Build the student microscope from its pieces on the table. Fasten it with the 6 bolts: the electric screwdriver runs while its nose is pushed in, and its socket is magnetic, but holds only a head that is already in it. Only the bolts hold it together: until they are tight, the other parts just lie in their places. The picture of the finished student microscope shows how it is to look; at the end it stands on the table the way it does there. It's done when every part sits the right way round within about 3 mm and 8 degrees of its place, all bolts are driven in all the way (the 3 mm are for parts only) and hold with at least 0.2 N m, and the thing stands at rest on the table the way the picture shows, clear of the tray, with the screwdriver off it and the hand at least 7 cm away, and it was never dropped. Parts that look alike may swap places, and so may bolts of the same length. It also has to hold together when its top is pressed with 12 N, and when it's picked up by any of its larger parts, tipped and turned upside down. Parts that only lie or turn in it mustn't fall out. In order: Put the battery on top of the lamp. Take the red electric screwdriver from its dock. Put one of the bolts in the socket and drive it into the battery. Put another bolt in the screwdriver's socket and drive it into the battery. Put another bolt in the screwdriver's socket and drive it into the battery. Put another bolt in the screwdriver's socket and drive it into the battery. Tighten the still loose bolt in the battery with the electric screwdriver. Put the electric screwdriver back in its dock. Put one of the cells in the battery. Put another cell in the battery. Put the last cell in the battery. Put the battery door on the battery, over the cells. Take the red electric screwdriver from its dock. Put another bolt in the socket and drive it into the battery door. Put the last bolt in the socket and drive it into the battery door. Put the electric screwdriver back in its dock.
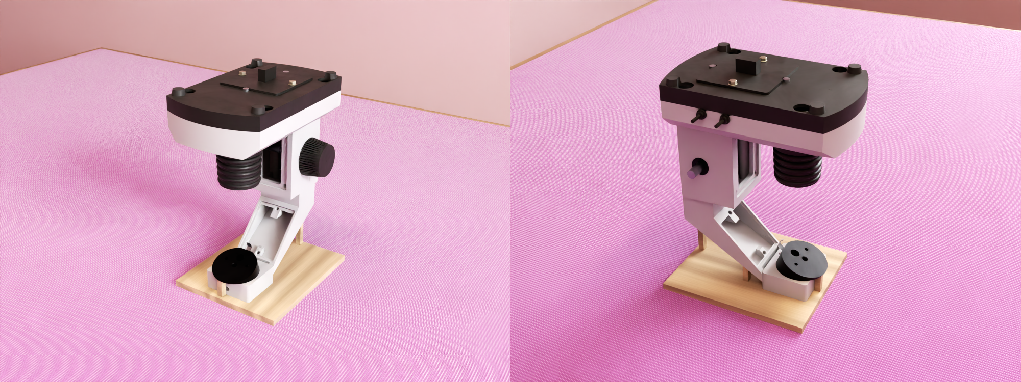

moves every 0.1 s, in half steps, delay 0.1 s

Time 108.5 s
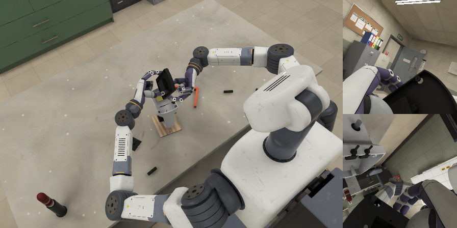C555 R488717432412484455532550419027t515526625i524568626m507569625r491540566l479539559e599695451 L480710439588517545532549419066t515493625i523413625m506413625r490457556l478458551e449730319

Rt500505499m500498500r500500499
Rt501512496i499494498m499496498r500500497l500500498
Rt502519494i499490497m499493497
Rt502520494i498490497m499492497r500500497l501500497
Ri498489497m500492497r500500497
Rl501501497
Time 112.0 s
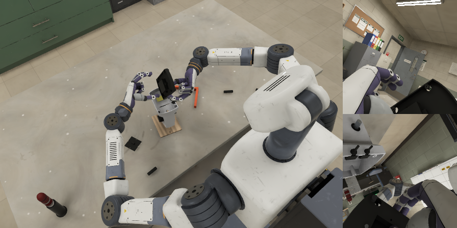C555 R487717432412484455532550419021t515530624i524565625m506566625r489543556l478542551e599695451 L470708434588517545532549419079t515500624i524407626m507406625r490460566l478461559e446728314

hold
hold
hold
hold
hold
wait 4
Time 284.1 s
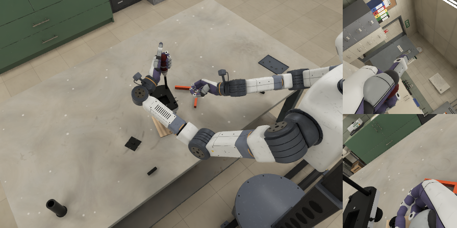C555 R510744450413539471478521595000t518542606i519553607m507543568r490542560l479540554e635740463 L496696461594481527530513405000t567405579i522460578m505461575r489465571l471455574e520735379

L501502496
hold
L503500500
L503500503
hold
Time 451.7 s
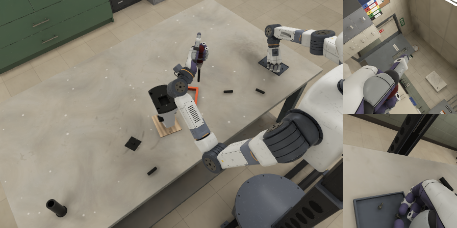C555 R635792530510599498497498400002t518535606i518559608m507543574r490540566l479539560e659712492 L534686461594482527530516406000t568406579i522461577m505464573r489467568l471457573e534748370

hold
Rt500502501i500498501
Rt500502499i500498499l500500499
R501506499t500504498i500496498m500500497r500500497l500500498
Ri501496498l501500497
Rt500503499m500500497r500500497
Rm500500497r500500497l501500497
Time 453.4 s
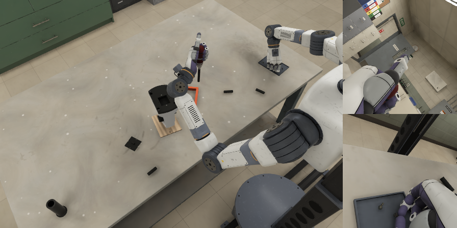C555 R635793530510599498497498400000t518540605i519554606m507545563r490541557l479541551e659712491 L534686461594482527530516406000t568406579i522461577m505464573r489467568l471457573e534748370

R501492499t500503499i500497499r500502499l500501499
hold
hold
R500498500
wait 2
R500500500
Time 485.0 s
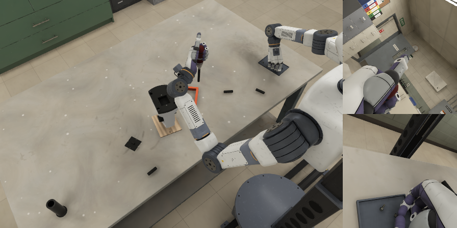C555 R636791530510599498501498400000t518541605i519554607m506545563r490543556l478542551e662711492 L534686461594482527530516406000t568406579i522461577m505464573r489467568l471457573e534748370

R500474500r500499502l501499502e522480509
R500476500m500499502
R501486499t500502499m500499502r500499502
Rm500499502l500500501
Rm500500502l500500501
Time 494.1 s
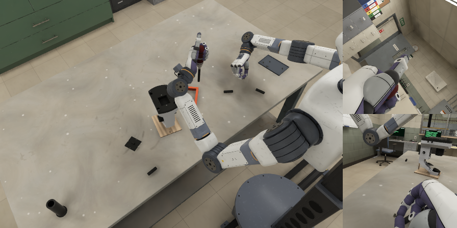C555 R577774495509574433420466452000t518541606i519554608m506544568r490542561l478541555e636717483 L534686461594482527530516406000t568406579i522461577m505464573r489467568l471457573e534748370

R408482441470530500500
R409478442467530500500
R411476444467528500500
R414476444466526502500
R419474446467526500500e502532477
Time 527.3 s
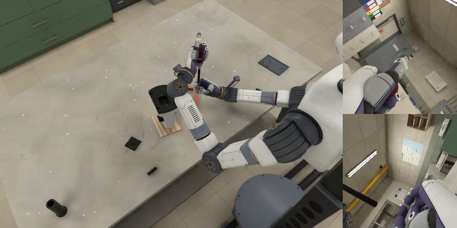C555 R518744458440457433431484571000t518541606i519554608m506544568r490542561l478541555e637751445 L534686461594482527530516406000t568406579i522461577m505464573r489467568l471457573e534748370

R556508545540498471500
R579506558544496467500e606484582
R591508563544496467500
R594510566541496470500
R593512567538496473500
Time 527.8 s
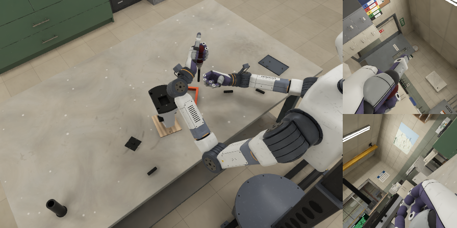C555 R534747469436495423425480563000t518541606i519554608m506544568r490542561l478541555e660747462 L534686461594482527530516406000t568406579i522461577m505464573r489467568l471457573e534748370

R591516569534496474500
R593516567531496477500
R594518566530496479500
R596520567529498480500e573448539
R594520566527498479500
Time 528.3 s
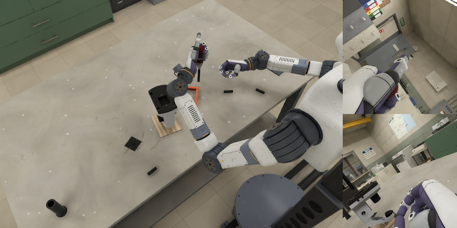C555 R557753485441529425420480556000t518541606i519554608m506544568r490542561l478541555e680735474 L534686461594482527530516406000t568406579i522461577m505464573r489467568l471457573e534748370

R591520566527498479500
R591520563526496480500
R594524563526496480500
R592526562526496480500
R591528560526498480500e543460509
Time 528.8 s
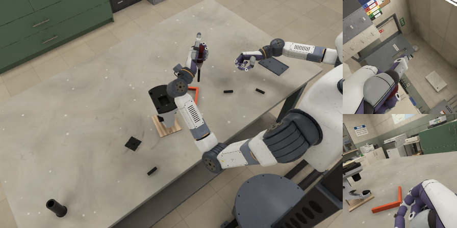C555 R580759501449554433415482550000t518541606i519554608m506544568r490542561l478541555e694724479 L534686461594482527530516406000t568406579i522461577m505464573r489467568l471457573e534748370

R590528562527498482500
R590530562527498482500
R587532562529496480500
R588534563527496479500e524470506
R587538565530498479500
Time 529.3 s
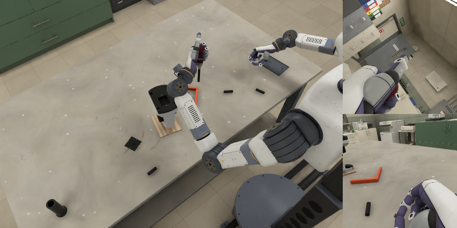C555 R601767516461575447412485545000t518541606i519554608m506544568r490541561l478541555e702717480 L534686461594482527530516406000t568406579i522461577m505464573r489467568l471457573e534748370

R587540562530498479500
R587546559531498477500
R584548559534496474500
R578552554538496473500
R573552550540496471500
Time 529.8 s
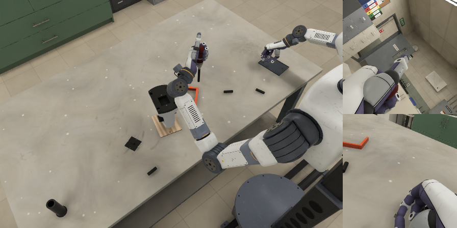C555 R623779531478592468408492539000t518541606i519554608m506544568r490542561l478541555e706713479 L534686461594482527530516406000t568406579i522461577m505464573r489467568l471457573e534748370

R560548541537498474500e514484499
R543540530529498480500
R522530517518498489500
R512526508
R503522500
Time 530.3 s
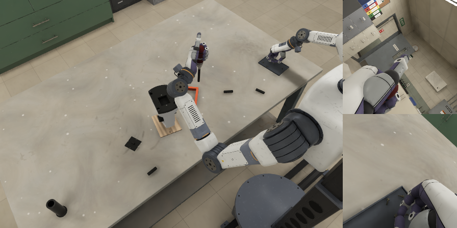C555 R635789540494599490407498536000t518541606i519554608m506544568r490542561l478541555e707712479 L534686461594482527530516406000t568406579i522461577m505464573r489467568l471457573e534748370

R501518499
R500512500
hold
hold
hold
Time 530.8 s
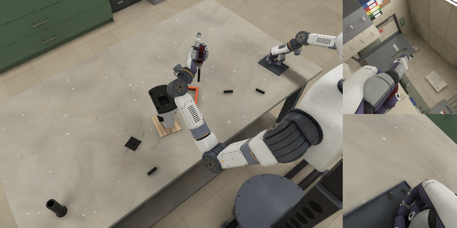C555 R635792540494599491407498536000t518541606i519553608m506544568r490542561l478541555e706713479 L534686461594482527530516406000t568406579i522461577m505464573r489467568l471457573e534748370

hold
hold
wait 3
Rt500501500
R501500499i500499500
Rt500499500i500501500
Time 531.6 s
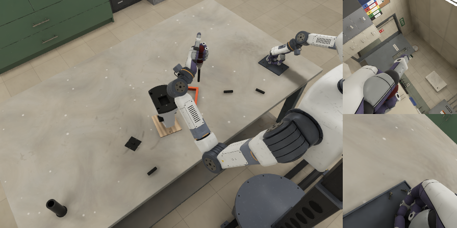C555 R635792540494599491407498536000t518541606i519553608m506544568r490542561l478541555e707713479 L534686461594482527530516406000t568406579i522461577m505464573r489467568l471457573e534748370

Rt500497500i500503500
R501498499t500495500i500505500
Ri499504500m500500502r500500502l500500501
Ri499503500m500500504r500499503l500499503
Rm500500504l501498503
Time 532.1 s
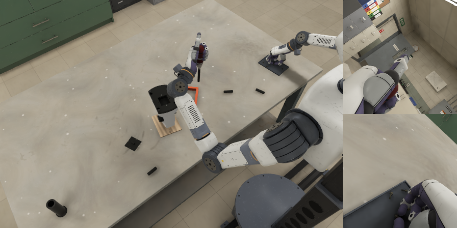C555 R635792540494599491407498536000t518536606i519558608m506544569r490541562l478541555e707713478 L534686461594482527530516406000t568406579i522461577m505464573r489467568l471457573e534748370

Rt500499500r500499503l501499503
R500496500m500500502l500500502
R500488500m500500502r500500502
R500478500l500500501
R500474500
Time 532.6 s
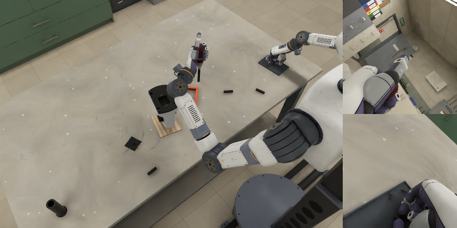C555 R635790540494599491407498536001t518535606i518559608m506543574r490540566l478539559e708712479 L534686461594482527530516406000t568406579i522461577m505464573r489467568l471457573e534748370

R500480500
hold
hold
hold
hold
hold
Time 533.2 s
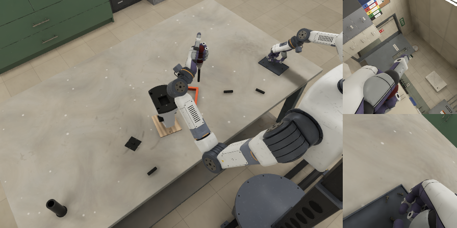C555 R635787540494599491407498536001t518535606i518559608m506543574r490540566l479539559e709711479 L534686461594482527530516406000t568406579i522461577m505464573r489467568l471457573e534748370

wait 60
R502494504501494499500
R501486511501484499500
R501488517500476500500
R501502517500476500500
R502512513500482500500
R502508507500490500500
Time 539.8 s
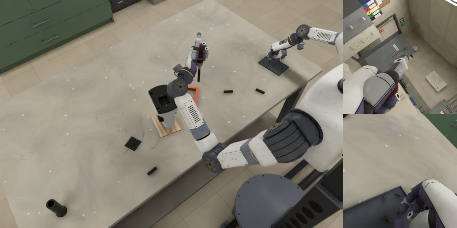C555 R635786543496599491403498523001t518535606i518559608m506543574r490540566l479539559e703713481 L534686461594482527530516406000t568406579i522461577m505464573r489467568l471457573e534748370

hold
hold
hold
hold
hold
hold
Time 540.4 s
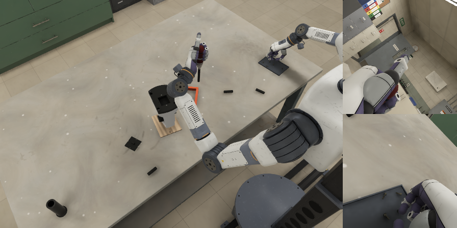C555 R636787543496599490402498520001t518535606i518559608m506543574r490540566l479539559e702713481 L534686461594482527530516406000t568406579i522461577m505464573r489467568l471457573e534748370

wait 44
R500502497500504500500
R498506490500514500500
R498512485500522500500
R497516479500528500500
R498518482500526500500
R498518487500518500500
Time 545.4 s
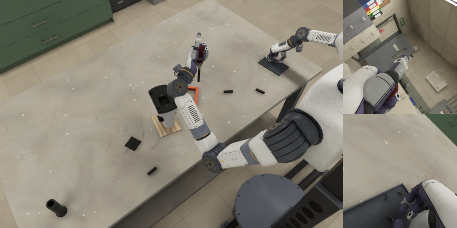C555 R635789540495599491406498534001t518535606i518559608m506543574r490540566l479539559e707712479 L534686461594482527530516406000t568406579i522461577m505464573r489467568l471457573e534748370

R500518494
R500516500
R501512501
R500506500
Rt499499501
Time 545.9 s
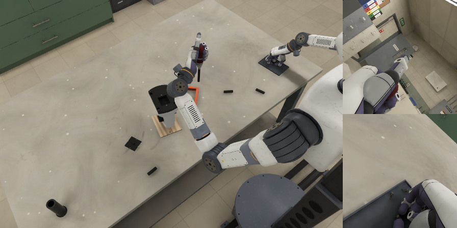C555 R635792540494599491408498539001t518535606i518559607m506543574r490540566l479539559e707714478 L534686461594482527530516406000t568406579i522461577m505464573r489467568l471457573e534748370

Rt499501501i500498501
Rt499501500i500498500
Rt500504498i501496498m500500497r500500497l500500498
Rt501504498i501496498l501500497
Rm500500497
Rm500500497r500500497l501501497
R499502499t500501500i500499500m500500497
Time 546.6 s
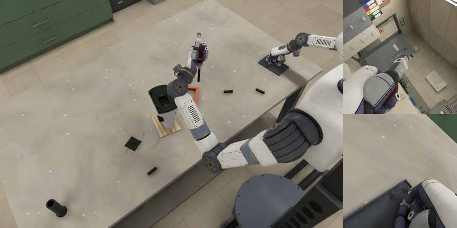C555 R635793540494599491408498539000t518540604i519555606m506543571r490540563l479539557e707714478 L534686461594482527530516406000t568406579i522461577m505464573r489467568l471457573e534748370

Rt500501500i500499500m500500497r500500497l500500498
R500504500t500502500m500500497r500500497l500500498
Ri500499500m500500497l500500498
Rm500500497r500501497l500500498
Ri500498500m500500497l500501498
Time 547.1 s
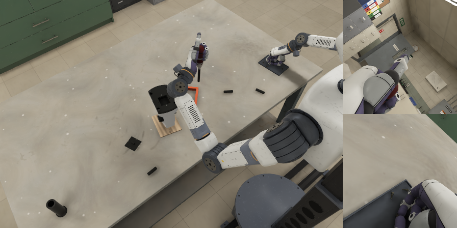C555 R635793539494599491408498539000t518540604i519554606m507543566r491540559l479540553e707714478 L534686461594482527530516406000t568406579i522461577m505464573r489467568l471457573e534748370

Rm500501498
R500500500r499501499
R500498500m500502499l500501499
R500494500t500503500m500501499r499501499
R500492500t500503499i500498499r500501499
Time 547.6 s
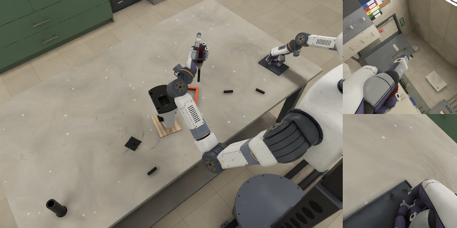C555 R635793539494599491408498539000t518540605i519554606m507545563r490542557l479541551e707713478 L534686461594482527530516406000t568406579i522461577m505464573r489467568l471457573e534748370

R500492500i500497499
hold
Rr500501500
Rt500503499
hold
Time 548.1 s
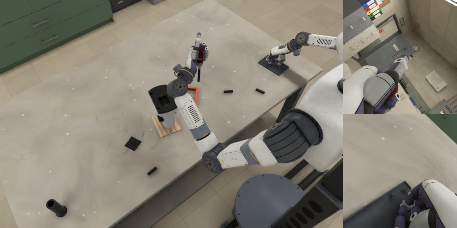C555 R635792539495599491408498539000t518541605i519554607m507545562r490543556l478542551e708713478 L534686461594482527530516406000t568406579i522461577m505464573r489467568l471457573e534748370

hold
Ri501496498
hold
hold
hold
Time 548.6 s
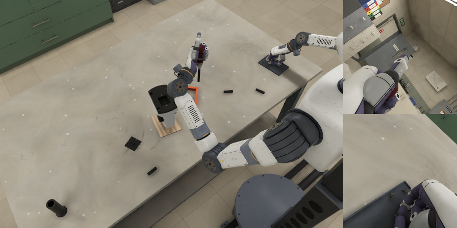C555 R635792539495599491408498539000t518541605i519554607m507545562r490543556l478542551e708713478 L534686461594482527530516406000t568406579i522461577m505464573r489467568l471457573e534748370

R500494500i500497499m500500501
R501486501t500502499i500498499r500500501l500500501
R501478501m500499502r500499501
R501474501m500499502r500499502l500499502
R500478500m500499503e507482504
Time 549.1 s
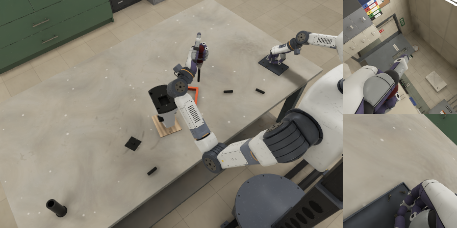C555 R635789540494599491408498539000t518541606i519554607m507544564r490542557l478542552e709711478 L534686461594482527530516406000t568406579i522461577m505464573r489467568l471457573e534748370

Rr500500502l501499502
Rt500501499m500500502
hold
Rm500500501r500499501
Rl500500501
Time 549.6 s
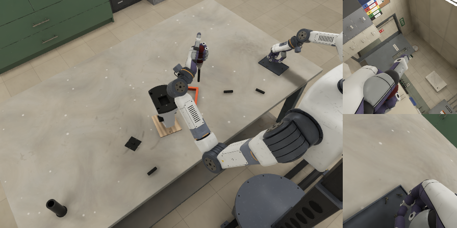C555 R635787540494599491408498539000t518540605i519553607m507544567r490542559l479540554e709710479 L534686461594482527530516406000t568406579i522461577m505464573r489467568l471457573e534748370

Rm500500501
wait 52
R499496499497502500500
R494484495493506499500
R487472491487510499500
R471464482479518500500
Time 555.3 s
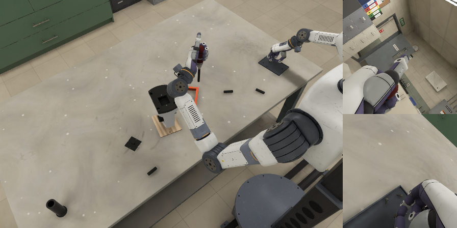C555 R634785539495599489409500541000t518540605i519553607m507544567r490541560l479540555e709708479 L534686461594482527530516406000t568406579i522461577m505464573r489467568l471457573e534748370

R456462471472524501500
R438462458469526504500
R428466449471528509500
R419468438472526513500
R414470434475526515500
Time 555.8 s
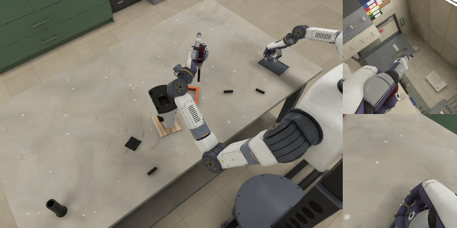C555 R621776529487594469419508558000t518540605i519553607m507544567r490541560l479540555e708707481 L534686461594482527530516406000t568406579i522461577m505464573r489467568l471457573e534748370

R410470430477522520500e492504503
R408472428480520519500
R407472430481518521500
R407476430483518522500
R409476434481518524500
